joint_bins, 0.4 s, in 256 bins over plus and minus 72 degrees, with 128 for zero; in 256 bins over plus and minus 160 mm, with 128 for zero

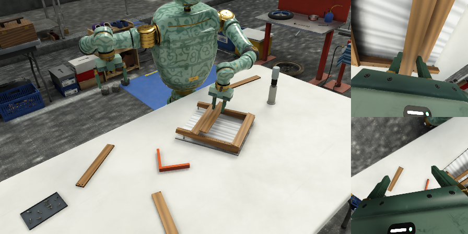R joints 93 93 -59 108 157 -146 75, 363 -506 287, 0 0 -100, -1 100 0, 110. L joints 81 2 -73 71 112 -118 55, 516 -38 87, -10 -8 -99, -77 -63 12, 38. Torso joints 252. Base. Camera 1575 -675 893, -77 29 -57, 39 92 -6

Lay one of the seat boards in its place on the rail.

128 128 128 128 128 128 128 255 128 127 128 128 127 129 128 71 128 128 128 128
